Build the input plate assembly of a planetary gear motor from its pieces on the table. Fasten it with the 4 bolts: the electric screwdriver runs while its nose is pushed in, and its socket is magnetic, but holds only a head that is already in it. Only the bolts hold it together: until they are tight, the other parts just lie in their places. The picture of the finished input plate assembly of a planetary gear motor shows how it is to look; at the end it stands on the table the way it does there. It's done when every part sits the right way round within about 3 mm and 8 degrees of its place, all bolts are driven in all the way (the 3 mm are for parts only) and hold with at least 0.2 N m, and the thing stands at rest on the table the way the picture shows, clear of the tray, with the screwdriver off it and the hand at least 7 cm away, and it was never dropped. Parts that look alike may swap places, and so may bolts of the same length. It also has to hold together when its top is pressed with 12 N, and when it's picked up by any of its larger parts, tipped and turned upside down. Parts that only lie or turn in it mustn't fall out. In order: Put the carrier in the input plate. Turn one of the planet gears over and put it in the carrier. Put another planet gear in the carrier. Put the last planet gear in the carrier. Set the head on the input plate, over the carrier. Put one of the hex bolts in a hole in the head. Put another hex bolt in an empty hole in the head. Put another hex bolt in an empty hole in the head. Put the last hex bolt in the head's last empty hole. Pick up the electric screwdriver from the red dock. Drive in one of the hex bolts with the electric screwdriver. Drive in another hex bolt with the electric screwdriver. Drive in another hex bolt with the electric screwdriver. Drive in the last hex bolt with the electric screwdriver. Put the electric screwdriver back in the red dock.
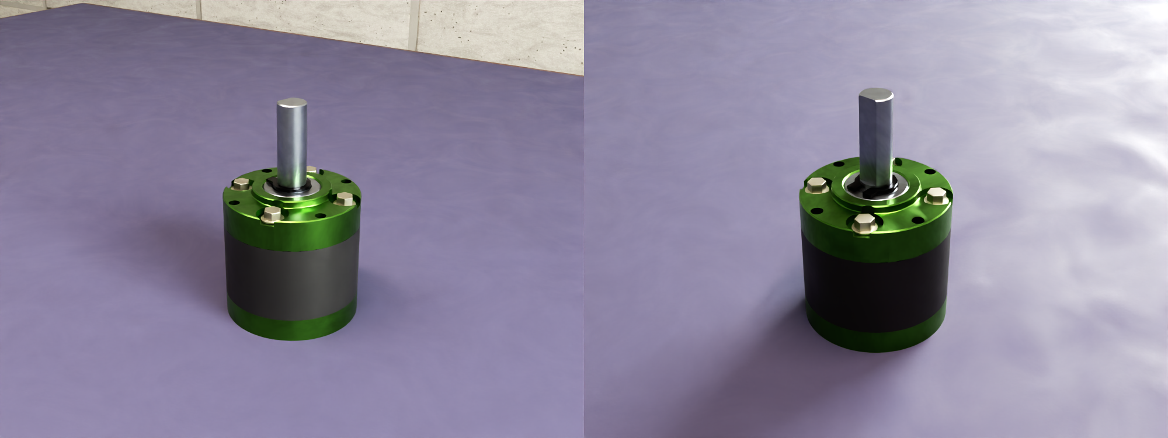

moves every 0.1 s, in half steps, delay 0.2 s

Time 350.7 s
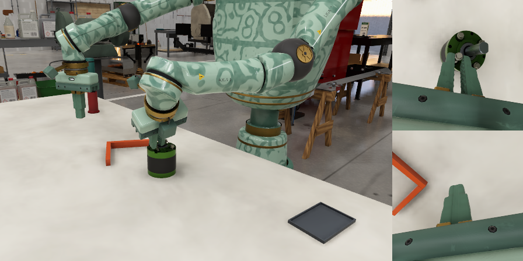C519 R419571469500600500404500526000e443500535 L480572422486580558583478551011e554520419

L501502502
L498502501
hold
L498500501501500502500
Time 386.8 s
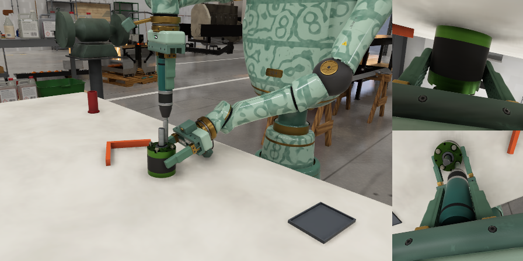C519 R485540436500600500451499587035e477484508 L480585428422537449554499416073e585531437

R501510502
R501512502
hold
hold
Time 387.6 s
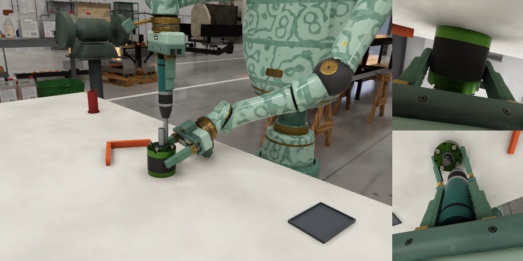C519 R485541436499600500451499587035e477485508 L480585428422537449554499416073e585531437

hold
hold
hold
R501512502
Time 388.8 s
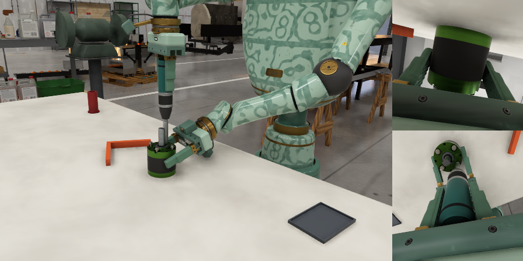C519 R485542436500600501451499587035e478485508 L480585428422537449555499416073e585531437

R501512502
hold
hold
hold
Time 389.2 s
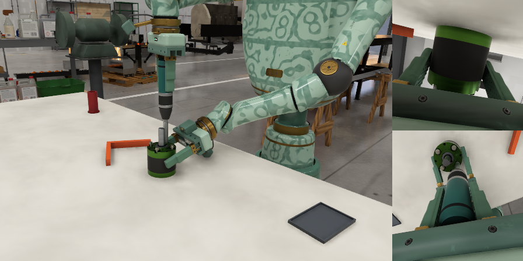C519 R485542436499600500451499587035e478485508 L480585428422537449555499416073e585531437

hold
R500512500
hold
hold
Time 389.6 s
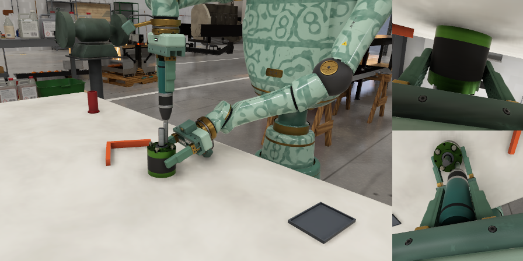C519 R485542436500600501451499587035e478485508 L480585428422537449555499416073e585531437

hold
hold
hold
hold
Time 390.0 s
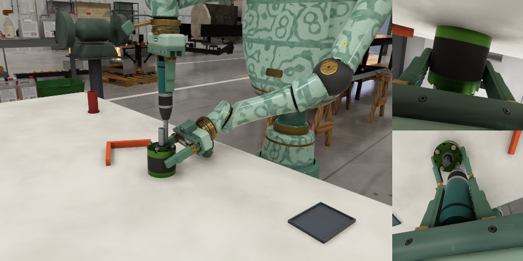C519 R485542436500600501451499587035e478485508 L480585428422537449554499416073e585531437

Re492478501
R501508502
R501496502
R500480500
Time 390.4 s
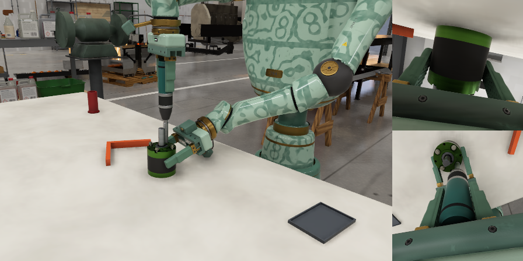C519 R485542436500600500451499587035e477482508 L480585428422537449554499416073e585532436

R502470495
R507464489
R516478473
R524492458
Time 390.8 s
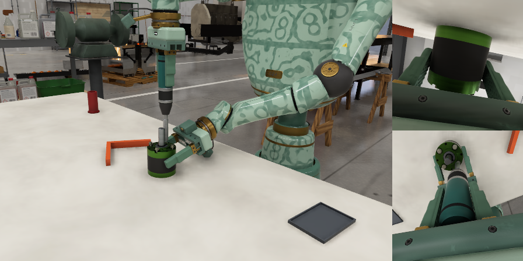C519 R485537435500600500451500587035e477478507 L480585428422537449554499416073e585532436

R521502463
R513504476
R508504491
hold
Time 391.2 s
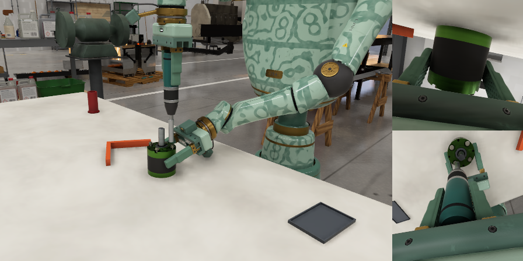C519 R489537427500600500451499587035e483478500 L480585428422537449554499416073e585532437

hold
R500496500
hold
hold
hold
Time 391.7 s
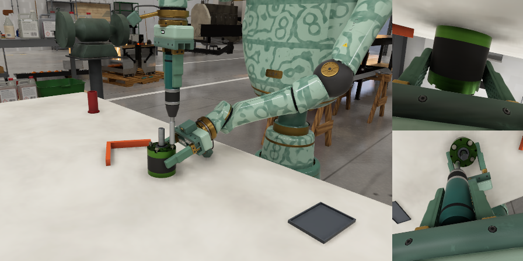C519 R489537427500600500451500587035e483479499 L480585428422537449554499416073e585532436

hold
hold
hold
hold
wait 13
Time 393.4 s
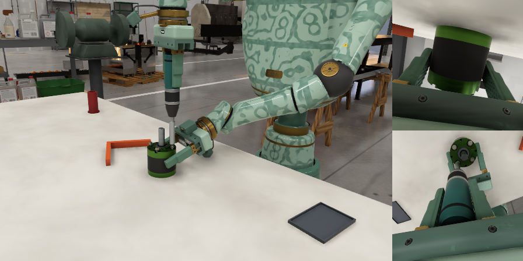C519 R490537427500600500451500587035e483479499 L480585428422537449554499416073e585532436

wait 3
R501500502
R503506503
R503510503
R501510502
R500512500
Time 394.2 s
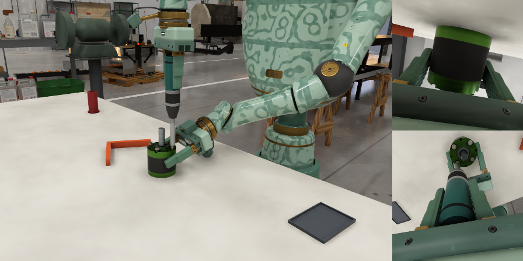C519 R490538427499600500451500587035e483479499 L480585428422537449554499416073e585532436

R500510500
R501508502
R501506502
R501508502
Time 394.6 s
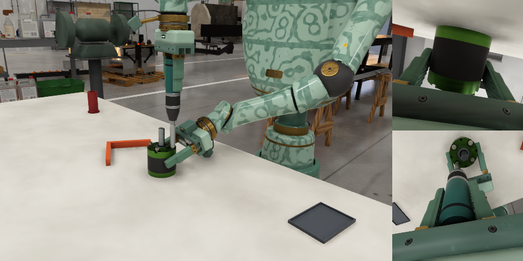C519 R490540427499600500451499587035e483480499 L480585428422537449554499416073e585532436

R501510502
hold
R500510500
hold
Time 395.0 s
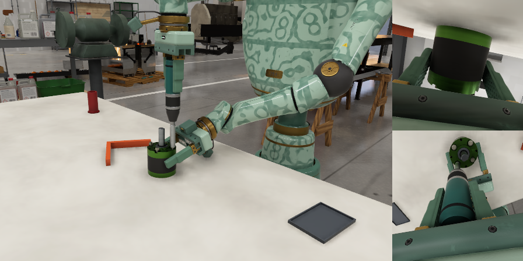C519 R490540427499600500451500587035e483480499 L480585428422537449554499416073e585532436

R501510502
hold
hold
R500512500
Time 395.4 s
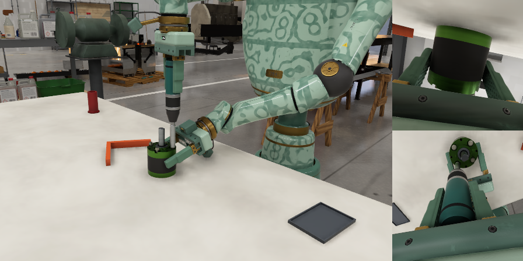C519 R490541427499600500451500587035e483481499 L480585428422537449554499416073e585532437

hold
hold
hold
R499512503
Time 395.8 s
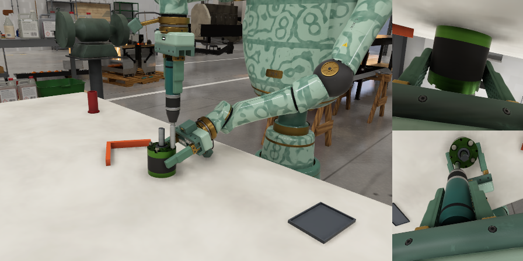C519 R490541427499600500451499587035e484481499 L480585428422537449554499416073e585532436

hold
hold
hold
hold
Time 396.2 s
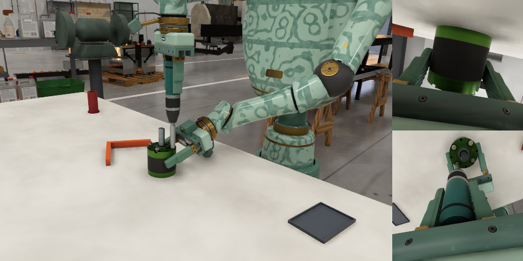C519 R490541427499600500451500587035e484481499 L480585428422537449554499416073e585532436

hold
R501512502
hold
hold
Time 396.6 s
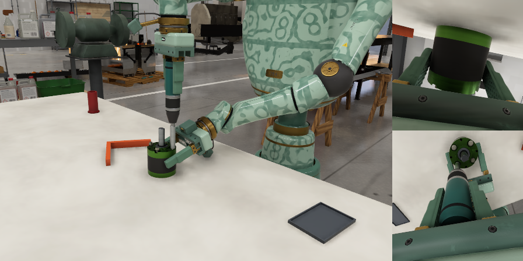C519 R490541427499600500451500587035e484481499 L480585428422537449554499416073e585532436

hold
hold
R500512500
hold
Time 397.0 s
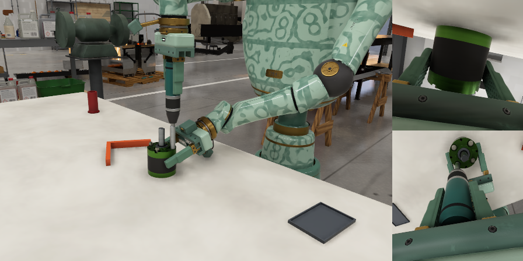C519 R490541427499600500451500587035e484481499 L480585428422537449554499416073e585532436

hold
R499512503
hold
hold
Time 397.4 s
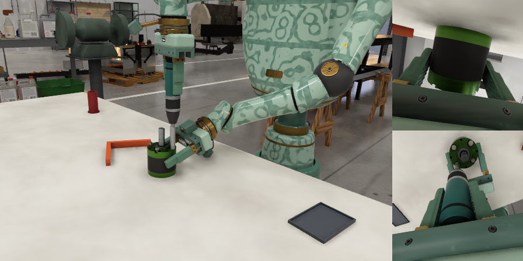C519 R490542427499600500451499587035e484481499 L480585428422537449554499416073e585532436

hold
hold
R501512502
hold
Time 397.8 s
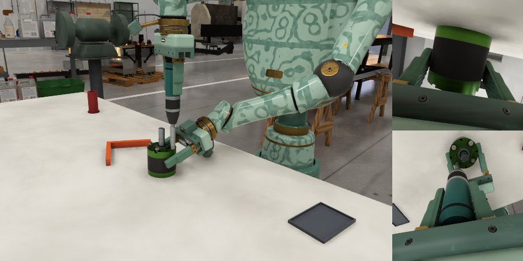C519 R490542427500600500451500587035e484481499 L480585428422537449554499416073e585532436

hold
hold
hold
hold
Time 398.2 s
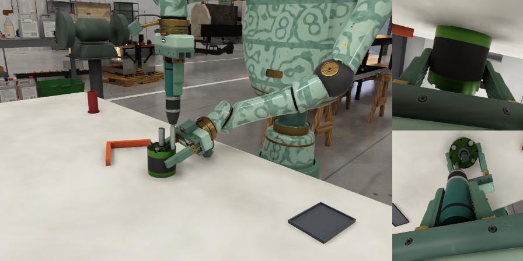C519 R490542427499600500451500587035e484481499 L480585428422537449554499416073e585532436

hold
hold
hold
hold
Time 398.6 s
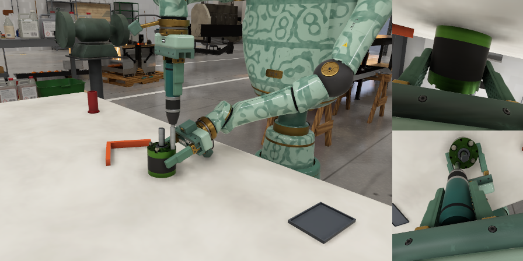C519 R490542427499600500451500587035e484481499 L480585428422537449554499416073e585532436

Re507526502
R500508500
R501496502
R500480500
R496472499
